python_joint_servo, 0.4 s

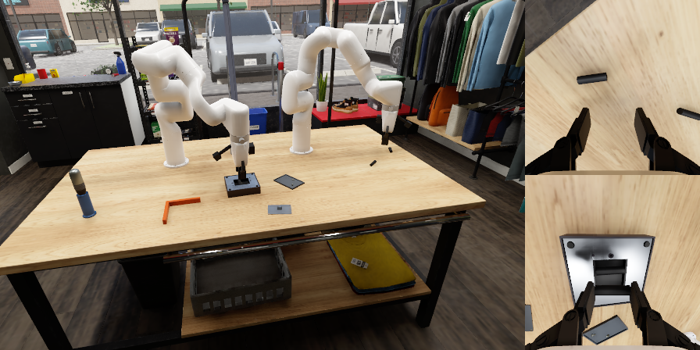R joints -5 20 46 122 -11 52 134, 402 -30 87, -16 -2 -99, -98 -7 16, 48. L joints -32 8 -39 137 8 37 -17, 196 729 78, 0 -1 -100, 87 -50 0, 60. Camera 1522 -112 629, -88 14 -45, 17 98 -4
right.servo_j([-0.080, 0.352, 0.797, 2.134, -0.198, 0.913, 2.342])
right.gripper.move(0.048)
left.servo_j([-0.556, 0.133, -0.686, 2.397, 0.146, 0.651, -0.301])
left.gripper.move(0.060)

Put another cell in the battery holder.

right.servo_j([-0.058, 0.373, 0.779, 2.140, -0.214, 0.880, 2.376])
right.gripper.move(0.044)
left.servo_j([-0.622, 0.271, -0.675, 2.297, 0.275, 0.652, -0.318])
